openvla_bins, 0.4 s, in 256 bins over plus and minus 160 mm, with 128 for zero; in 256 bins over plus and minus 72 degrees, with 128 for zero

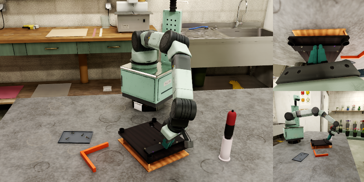R 123 214 1066, -17 67 72, -78 35 -52, 6. Camera 712, 0 -92 -40

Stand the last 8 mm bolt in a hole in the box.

128 135 131 128 128 128 0
